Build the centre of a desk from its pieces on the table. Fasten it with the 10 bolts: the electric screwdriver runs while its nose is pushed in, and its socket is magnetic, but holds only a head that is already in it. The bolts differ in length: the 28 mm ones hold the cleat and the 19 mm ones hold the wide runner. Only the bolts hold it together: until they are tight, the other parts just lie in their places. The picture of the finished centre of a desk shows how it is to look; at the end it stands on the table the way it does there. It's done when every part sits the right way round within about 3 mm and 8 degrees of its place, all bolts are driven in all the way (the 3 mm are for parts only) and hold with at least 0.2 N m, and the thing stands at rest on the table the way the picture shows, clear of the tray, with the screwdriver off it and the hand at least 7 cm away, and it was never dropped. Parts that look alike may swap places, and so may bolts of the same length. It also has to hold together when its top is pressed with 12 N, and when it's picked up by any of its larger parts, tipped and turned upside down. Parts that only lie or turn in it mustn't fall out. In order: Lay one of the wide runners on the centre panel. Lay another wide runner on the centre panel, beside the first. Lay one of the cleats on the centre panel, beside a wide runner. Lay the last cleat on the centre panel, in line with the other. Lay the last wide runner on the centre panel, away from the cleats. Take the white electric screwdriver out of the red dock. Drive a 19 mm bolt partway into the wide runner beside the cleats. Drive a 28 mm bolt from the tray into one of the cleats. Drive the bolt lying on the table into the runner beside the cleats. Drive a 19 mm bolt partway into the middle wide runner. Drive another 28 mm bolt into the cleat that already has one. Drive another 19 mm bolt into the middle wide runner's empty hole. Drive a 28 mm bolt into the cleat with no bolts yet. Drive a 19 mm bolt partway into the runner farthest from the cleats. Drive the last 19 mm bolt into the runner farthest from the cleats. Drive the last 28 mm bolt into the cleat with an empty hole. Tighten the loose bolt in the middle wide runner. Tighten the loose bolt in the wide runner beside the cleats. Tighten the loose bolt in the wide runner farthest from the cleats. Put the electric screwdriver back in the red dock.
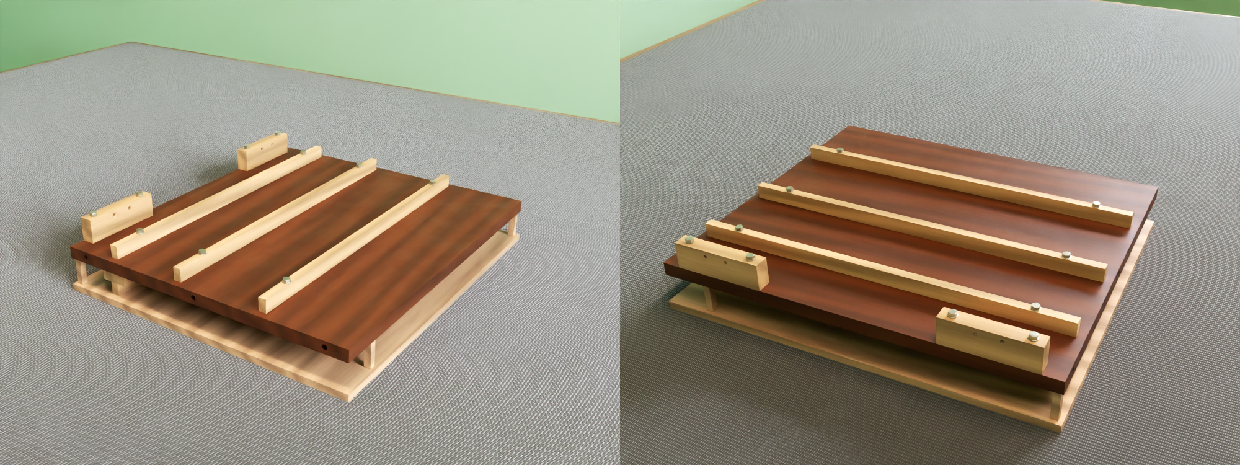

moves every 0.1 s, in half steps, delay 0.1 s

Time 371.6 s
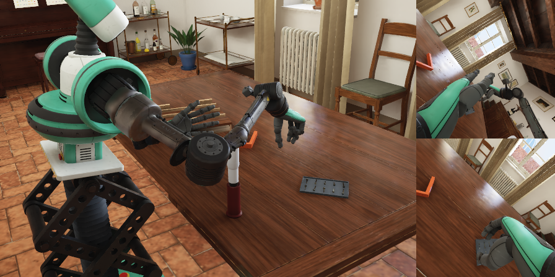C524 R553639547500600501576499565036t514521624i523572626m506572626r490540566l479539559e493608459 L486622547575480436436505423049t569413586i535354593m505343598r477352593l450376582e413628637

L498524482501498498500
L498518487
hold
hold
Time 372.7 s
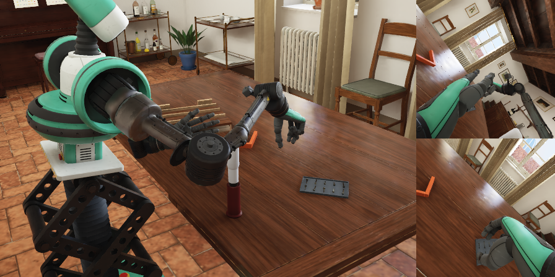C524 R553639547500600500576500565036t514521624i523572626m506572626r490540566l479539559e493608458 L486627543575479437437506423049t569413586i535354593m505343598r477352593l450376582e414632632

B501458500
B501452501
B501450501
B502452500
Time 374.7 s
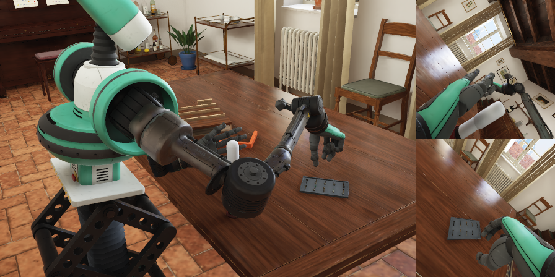C524 R573639515500600501576499565036t514521624i523572626m506572626r490540566l479539559e513608427 L506627511575480437437506423049t569413586i535354593m505343598r477352593l450376582e434632601

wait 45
L498500499
L497500501
hold
L497500501500502500500
L497500501
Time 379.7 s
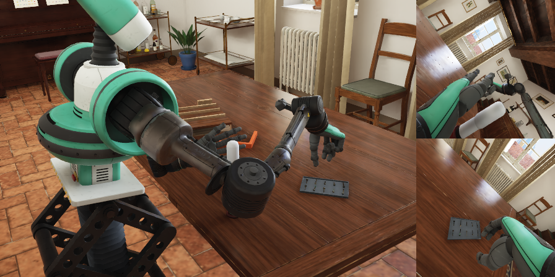C524 R573639515500600501576499565036t514521624i523572626m506572626r490540566l479539559e513608427 L506627511575480437437506423049t569413586i535354593m505343598r477352593l450376582e433632601

hold
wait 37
L499500502499500502500
L501500504497502503500
L506504513491508507500
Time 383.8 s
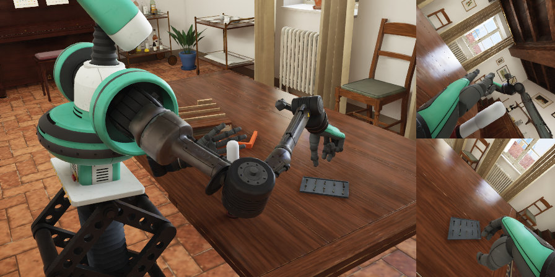C524 R573639515500600501576499565036t514521624i523572626m506572626r490540566l479539559e513608427 L506627512575480436436506423049t569413586i535354593m505343598r477352593l450376582e433631602

L514508526485516514500
L519510543475522523500
L518508555464526530500e456460563
L513502564454528534500
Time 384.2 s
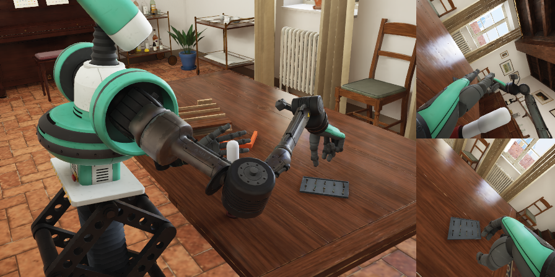C524 R573639515500600501576499565036t514521624i523572626m506572626r490540566l479539559e513608427 L508629517570480431429490430049t569413586i535354593m505343598r477352593l450376582e430627608

L505494570445530540500
L496482571442528543500
L485470565442526543500
L478464556444522539500
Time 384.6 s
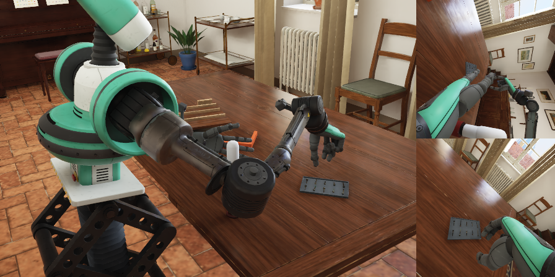C524 R573639515500600501576499565036t514521624i523572626m506572626r490540566l479539559e513608427 L509627532562469428427442463049t569413586i535354593m505343598r477352593l450376582e413612625

L476462544450518533500
L475466534460516528500
L481472523472512520500
L490482511483506511500
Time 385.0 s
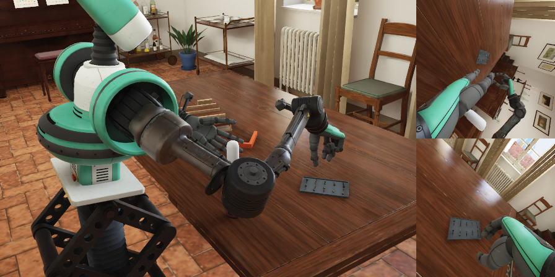C524 R573639515500600501576499565036t514521624i523572626m506572626r490540566l479539559e513608427 L504620541561460432440420493049t569413586i535354593m505343598r477352593l450376582e402605629

hold
L498498499
hold
hold
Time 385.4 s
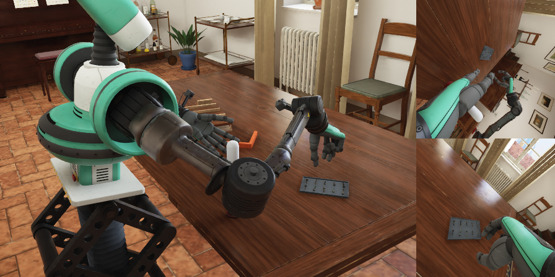C524 R573639515500600501576499565036t514521624i523572626m506572626r490540566l479539559e513608427 L503617542562458434444417501049t569413586i535354593m505343598r477352593l450376582e399603630

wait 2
L502502501494500504500
L503508499482502515500
L501514496464504530500
L502518494448506545500
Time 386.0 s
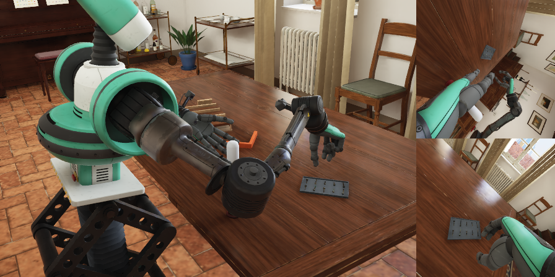C524 R573639515500600501576499565036t514521624i523572626m506572626r490540566l479539559e513608427 L503618542563457436448415506049t569413586i535354593m505343598r477352593l450376582e399603630

L502520494430508558500
L503516492417508566500
L501508490404508574500
L501498492396508578500
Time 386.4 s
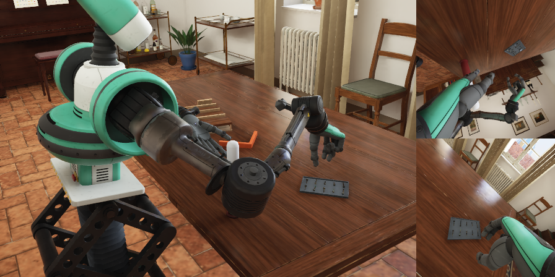C524 R573639515500600501576499565036t514521624i523572626m506572626r490540566l479539559e513608427 L504622542578457454484415551049t569413586i535354593m505343598r477352593l450376582e400604629

L503484497391510578500
L506472500390512576500
L510464508393512568500
L511458517400510560500
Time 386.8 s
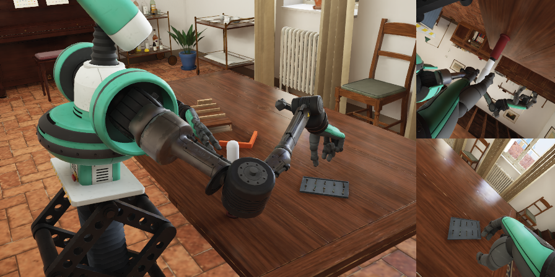C524 R573639515500600501576499565036t514521624i523572626m506572626r490540566l479539559e513608427 L505620542594480474522481596049t569413586i535354593m505343598r477352593l450376582e400607629

L511458523410510549500
L511462523425508537500
L510470520444506525500e501508496
L507480515466504513500
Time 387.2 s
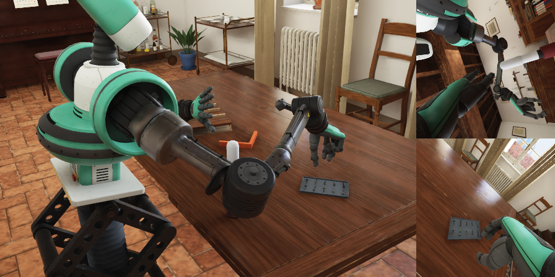C524 R573639515500600501576499565036t514521624i523572626m506572626r490540566l479539559e513608427 L508612546596500473523552582049t569413586i535354593m505343598r477352593l450376582e400610627

L504492508485502505500
hold
L498500499
hold
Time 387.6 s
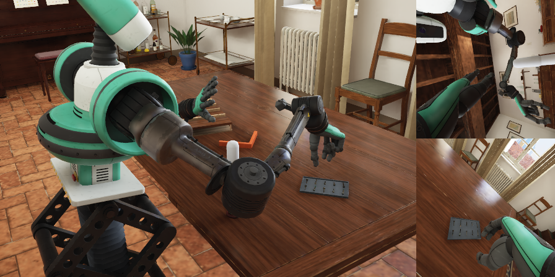C524 R573639515500600501576499565036t514521624i523572626m506572626r490540566l479539559e513608427 L509610548596502471521566572049t569413586i535354593m505343598r477352593l450376582e400610627

hold
hold
L499500496495500502500
L496498486480506508500
